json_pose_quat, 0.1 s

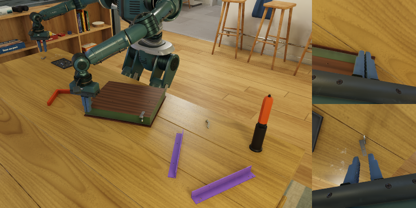R 350 -594 54, 0 0 -100, 69 -72 0, 20. L 600 237 63, 1 0 -100, 43 -90 0, 2. Base. Camera 1113 1070 661, -64 -56 -52, -66 75 0
{"right": {"position": [0.350, -0.594, 0.054], "rotation": [0.000, -0.927, -0.374, -0.001], "gripper": 0.020}, "left": {"position": [0.600, 0.237, 0.063], "rotation": [0.001, -0.975, -0.220, -0.005], "gripper": 0.002}, "base": [0.000, 0.000, 0.000]}

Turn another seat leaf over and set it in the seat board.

{"left": {"position": [0.602, 0.233, 0.061], "gripper": 0.000}}
